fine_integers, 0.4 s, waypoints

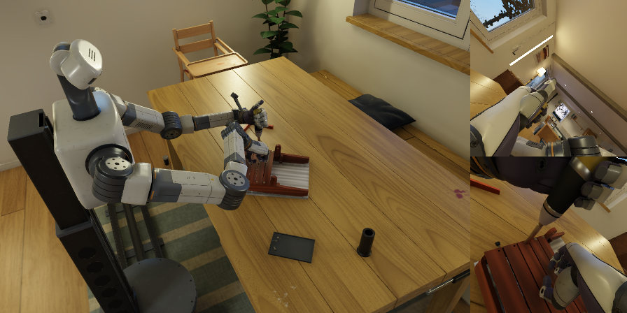R 614 35 68, 0 1 -100, 100 -5 0, 6, tips 18 32 106, 18 62 108, 7 44 74, -10 40 66, -21 39 60. L 621 69 257, -53 -82 23, -83 44 -33, 0, tips 69 -93 80, 22 -49 86, 5 -43 81, -11 -41 78, -29 -45 74. Base. Camera 132 -1002 1037, 27 73 -63, 92 -40 -7
61431,3485,6793,-22744,-21643,-132,646,1772,3157,10635,1775,6232,10804,658,4374,7397,-985,3993,6574,-2136,3863,5989,62052,6933,25731,4572,-13551,11290,0,6886,-9320,7970,2181,-4926,8616,488,-4315,8134,-1105,-4101,7814,-2876,-4460,7411,0,0,0

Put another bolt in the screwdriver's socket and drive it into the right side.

61533,3515,6750,-22741,-21640,-117,654,1829,3169,10673,1742,6220,10799,654,4384,7369,-989,4003,6550,-2118,3911,5949,62168,7000,25342,4616,-13457,11281,0,6469,-9541,8014,2179,-4842,8328,486,-4316,7635,-1113,-4081,7428,-2882,-4410,7232,0,6,2
